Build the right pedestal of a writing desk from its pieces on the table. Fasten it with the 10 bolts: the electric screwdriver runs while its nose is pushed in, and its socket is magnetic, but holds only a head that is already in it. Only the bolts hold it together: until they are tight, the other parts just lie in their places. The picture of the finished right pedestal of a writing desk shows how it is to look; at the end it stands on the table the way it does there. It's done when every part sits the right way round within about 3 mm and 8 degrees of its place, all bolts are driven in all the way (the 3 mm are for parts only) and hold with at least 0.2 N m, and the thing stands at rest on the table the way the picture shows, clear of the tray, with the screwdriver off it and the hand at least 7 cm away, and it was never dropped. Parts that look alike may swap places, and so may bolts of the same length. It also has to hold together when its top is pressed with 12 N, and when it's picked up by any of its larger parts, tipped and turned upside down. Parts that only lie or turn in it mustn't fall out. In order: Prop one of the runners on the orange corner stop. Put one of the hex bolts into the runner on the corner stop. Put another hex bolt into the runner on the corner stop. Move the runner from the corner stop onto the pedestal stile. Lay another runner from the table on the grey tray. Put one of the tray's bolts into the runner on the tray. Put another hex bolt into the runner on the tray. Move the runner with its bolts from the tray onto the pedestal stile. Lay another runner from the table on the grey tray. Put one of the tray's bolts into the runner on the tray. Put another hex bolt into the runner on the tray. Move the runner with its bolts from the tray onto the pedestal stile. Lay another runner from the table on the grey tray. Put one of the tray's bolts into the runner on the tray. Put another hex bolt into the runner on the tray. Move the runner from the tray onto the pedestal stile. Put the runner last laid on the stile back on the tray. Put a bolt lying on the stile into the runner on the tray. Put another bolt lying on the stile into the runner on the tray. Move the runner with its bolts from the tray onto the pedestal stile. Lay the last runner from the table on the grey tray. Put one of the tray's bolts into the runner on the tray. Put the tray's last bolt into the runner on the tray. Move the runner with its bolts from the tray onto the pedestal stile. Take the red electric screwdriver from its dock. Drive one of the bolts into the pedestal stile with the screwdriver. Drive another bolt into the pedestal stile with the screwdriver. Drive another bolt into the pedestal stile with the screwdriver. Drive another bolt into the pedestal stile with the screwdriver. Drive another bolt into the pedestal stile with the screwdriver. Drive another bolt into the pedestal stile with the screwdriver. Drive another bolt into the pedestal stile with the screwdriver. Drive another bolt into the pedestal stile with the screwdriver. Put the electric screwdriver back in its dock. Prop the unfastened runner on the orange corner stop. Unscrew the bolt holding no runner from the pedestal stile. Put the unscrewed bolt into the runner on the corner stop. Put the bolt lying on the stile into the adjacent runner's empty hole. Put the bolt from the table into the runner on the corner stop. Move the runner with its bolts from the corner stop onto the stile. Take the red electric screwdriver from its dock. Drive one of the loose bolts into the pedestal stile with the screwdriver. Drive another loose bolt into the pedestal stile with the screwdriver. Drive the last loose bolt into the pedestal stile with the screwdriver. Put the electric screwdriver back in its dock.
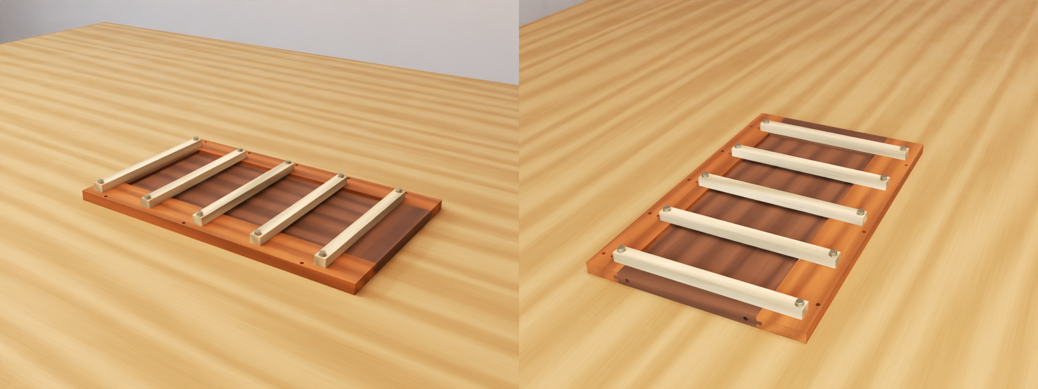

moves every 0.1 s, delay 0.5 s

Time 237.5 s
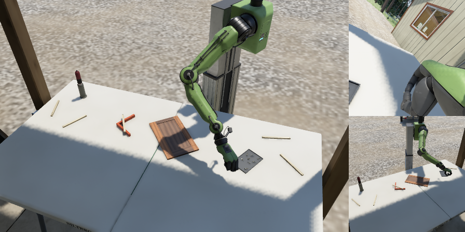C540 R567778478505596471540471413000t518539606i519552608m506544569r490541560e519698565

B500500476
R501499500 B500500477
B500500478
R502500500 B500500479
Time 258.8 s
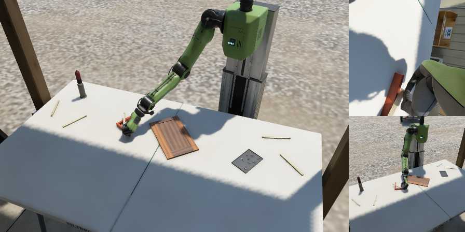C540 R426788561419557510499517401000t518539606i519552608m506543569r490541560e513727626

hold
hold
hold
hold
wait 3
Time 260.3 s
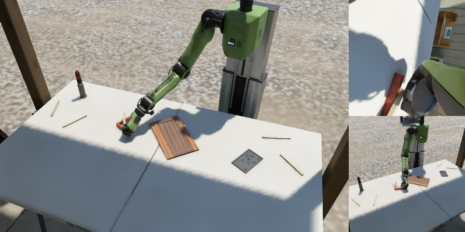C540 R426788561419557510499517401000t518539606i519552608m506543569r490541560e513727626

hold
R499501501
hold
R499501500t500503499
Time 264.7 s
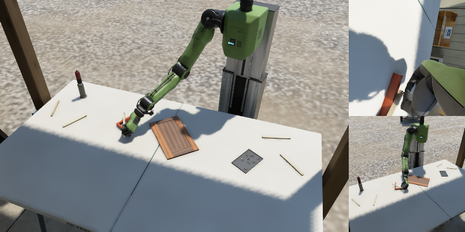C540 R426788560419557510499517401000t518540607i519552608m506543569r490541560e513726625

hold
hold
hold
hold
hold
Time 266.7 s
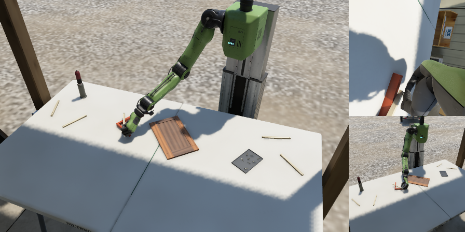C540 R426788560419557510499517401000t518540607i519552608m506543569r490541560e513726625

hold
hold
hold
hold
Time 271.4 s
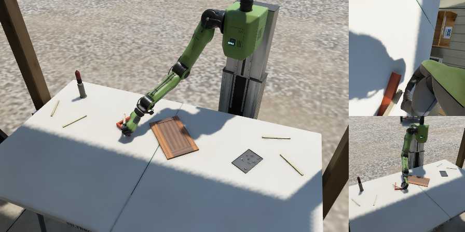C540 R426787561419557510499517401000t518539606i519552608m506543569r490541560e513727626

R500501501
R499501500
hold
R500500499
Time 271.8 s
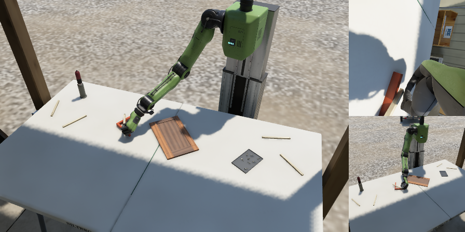C540 R426787561419557511499517401000t518539606i519552608m506543569r490541560e513727626

hold
hold
hold
hold
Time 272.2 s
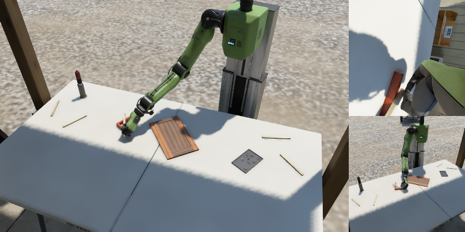C540 R425788561419557511499517401000t518539606i519552608m506543569r490541560e512726626

hold
hold
hold
hold
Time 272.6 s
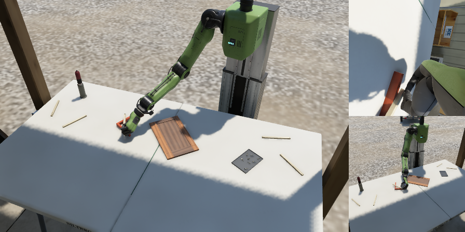C540 R425788561419557511499517401000t518539606i519552608m506543569r490541560e513726625

hold
hold
hold
hold
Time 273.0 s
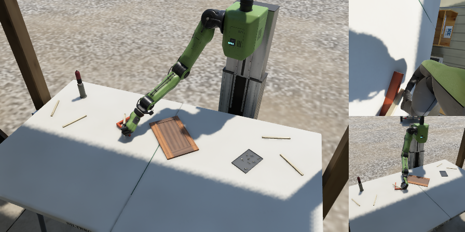C540 R425788561419557511499517401000t518539606i519552608m506543569r490541560e513726625

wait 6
R500500500499499501500
R500500500498498503500
R501500500497497505500
R501500501497496505500
R501500501497496506500
R501500501497496506500
R501501501496496506500
R501500500496496506500i501497498
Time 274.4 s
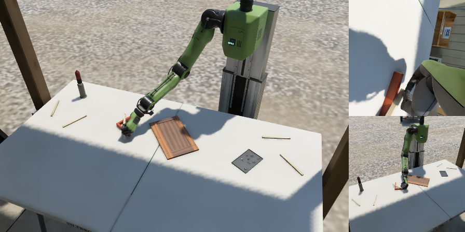C540 R425788561417555508500515401000t518539606i519552608m506543569r490541560e513727627

R501500500496496506500
R501501501496496506500
R501501501496497506500
R502501501497497505500
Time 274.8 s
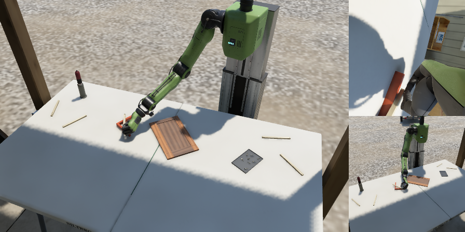C540 R426788561413549501505511401000t518539606i519552608m506543569r490541560e514728629

R502500500498498503500
hold
Rt501502499
hold
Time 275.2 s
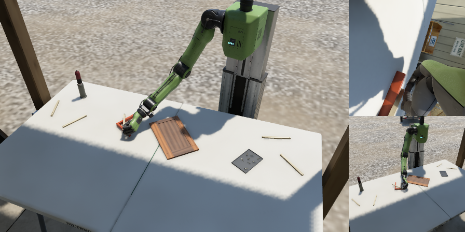C540 R426787561409540492510504401000t518539606i520552608m506543569r490541560e515728630

hold
hold
hold
hold
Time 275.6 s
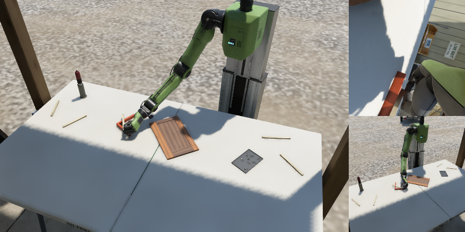C540 R426787561407536489513502401000t518539606i520552608m506543569r490541560e515728630

hold
hold
hold
hold
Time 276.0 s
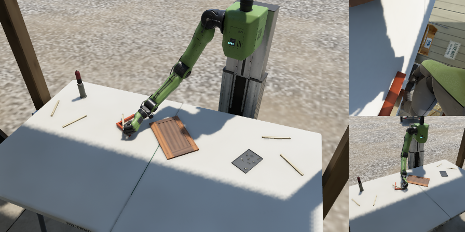C540 R426787561407536489513502401000t518539606i520551608m506543569r490541560e515728630

hold
hold
hold
hold
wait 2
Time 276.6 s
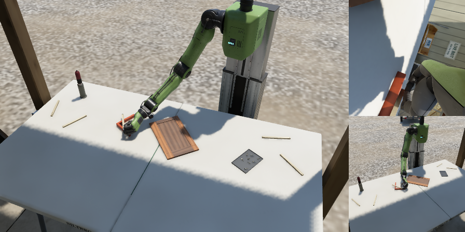C540 R426787561407536489513502401000t518539606i520551608m506543569r490541560e515728630

hold
hold
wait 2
R499501500
hold
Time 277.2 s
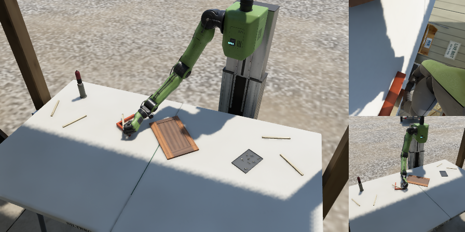C540 R426787561407536489513502401000t518539606i520551608m506543569r490541560e515728630

hold
Ri500498499
Rt500501500i500499500
Rt500499500i500501500
Rt500498500i500502500
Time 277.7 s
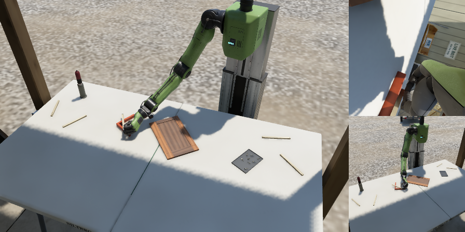C540 R426787561407536489512502401000t518539606i520551608m506543569r490541560e515728629

Rt500497500i500503500
hold
hold
hold
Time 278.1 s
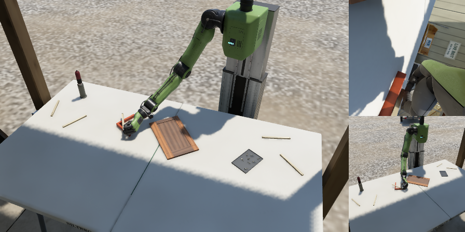C540 R426787561407536489512502401000t518539606i519552608m506543569r490541560e515728629

Rt501499500
R500500501
R501500501t501499500
hold
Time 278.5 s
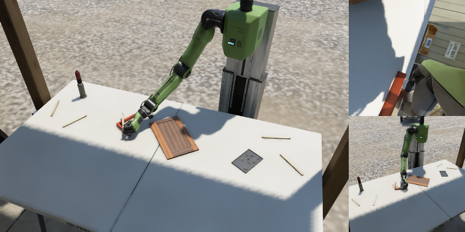C540 R426788561407536489512502401000t518537606i520554608m506543569r490541560e515728629

R501500500t501497501i500502500
R501500500t501497501
R501500501t501495501i499504500
R501500501t501495500i499505500m500500503r500499503
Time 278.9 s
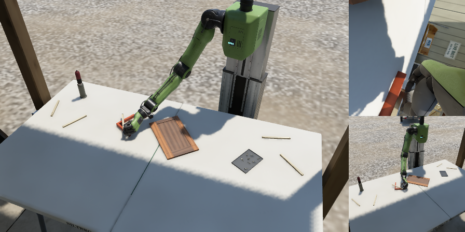C540 R426787561407536489512502401000t518536606i520555608m506543569r490541560e515728630

R501499500t501495500m500500504r500499504
R502496501m500500504r500499504
R504493502500499500500t500498501r500500503
R505486503t499503501m500500502
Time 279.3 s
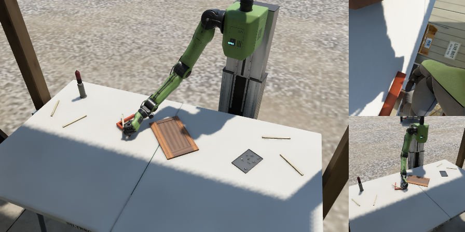C540 R427787561407536489513502401001t518534606i520556608m506543569r490541560e515728630

R506481503t499505500
R504486502
R502495500
R500499499500500500500
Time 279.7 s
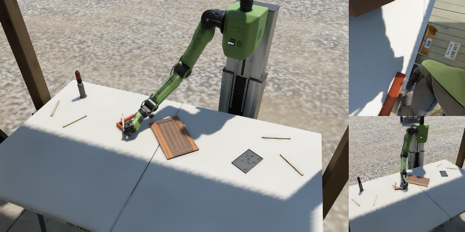C540 R427786561408536489513502401009t519529606i519561608m506543573r490540564e516729633

hold
R500500500
hold
hold
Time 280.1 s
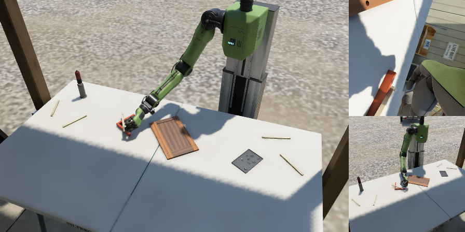C540 R429781563408537488514502401005t518533606i519561608m506543574r490540566e518730639

hold
hold
hold
hold
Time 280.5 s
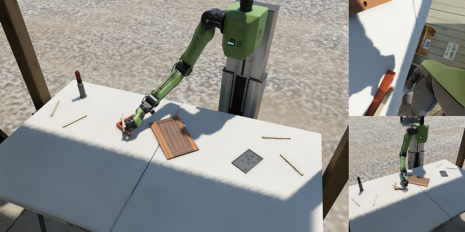C540 R429781562408537488514502401004t518533606i519561608m506543574r490540566e518730639

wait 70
R500497500
R500491500e500491500
R500485500e500483499
R501484500e500482499
R501490500
R500497500
hold
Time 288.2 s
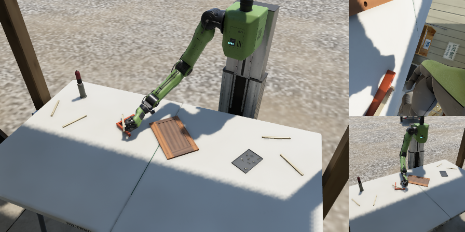C540 R429780562408537488514502401004t518533606i519561608m506543574r490540566e518729639

hold
hold
hold
hold
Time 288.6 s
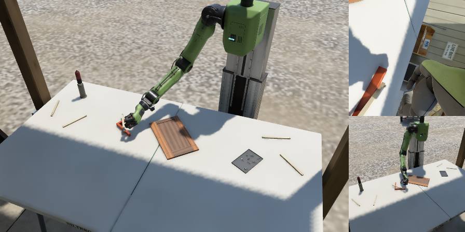C540 R430774562408537488514502401004t518533606i519561608m506543574r490540566e518724639

hold
R500500500499500499500
R499500502498502497500
R498499503496504494500i499500500
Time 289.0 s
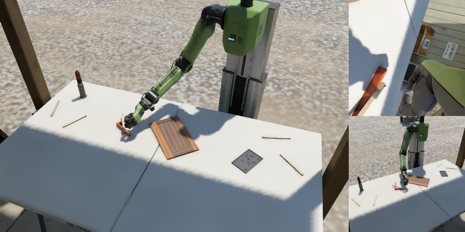C540 R429774562408537488514502401004t518533606i519561608m506543574r490540566e518724639

R498498504494506491500
R498499505493507488500t500499500
R497500506493509487500
R496500507493510487500
R496499507492510487500
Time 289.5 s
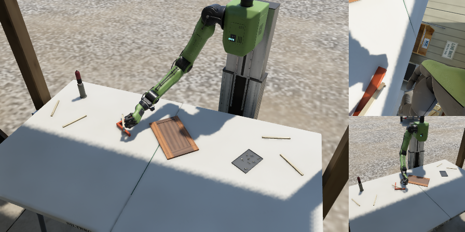C540 R429775563409540489512500401004t518533606i519561608m506543574r490540566e517724639

R496499507492511487500
R496500507493511487500
R496499506493511488500t500499500i500501500
R497499506493512488500
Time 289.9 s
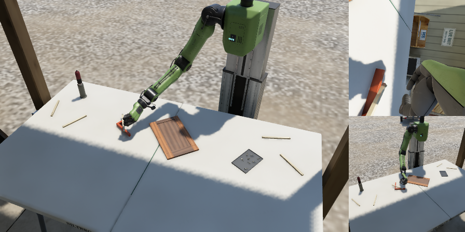C540 R428775566416554494499488401005t518533606i518561608m506543574r490540566e515723641

R497499507494513488500
R496500506494513488500
R496500505494513489500
R497500506494513489500
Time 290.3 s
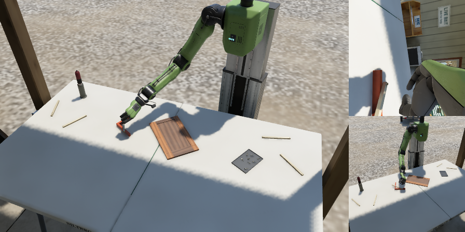C540 R427775569428570500480479404005t518533606i518561608m506543574r490540566e513722642

R497499507494514489500i500501500
R496499506494514490500
R496499506495514490500
R497500506495515490500
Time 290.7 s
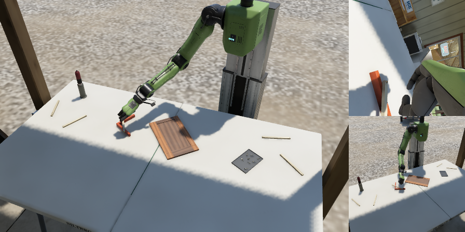C540 R426776572443582505458476413006t518532606i518562608m506543574r490540566e511721642

R498501506495515490500t500499500
R498501506495515491500
R497501506495515491500
R497503506495516491500
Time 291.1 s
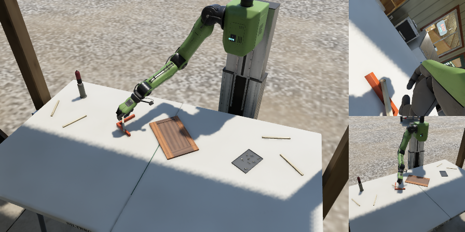C540 R425776575458590508437477426007t518532606i518563608m506543574r490540566e509719640

R497504506495516492500
R498505506496516492500
R498506506496515493500
R498507505495514494500
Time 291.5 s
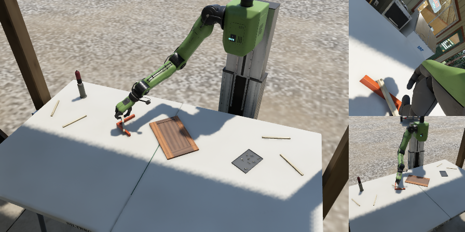C540 R424777578473596509419482445007t518531606i518563608m506543574r490540566e507718638

R498510504496512495500
R499512503497508496500
R500512502498504498500
R500507501499502499500
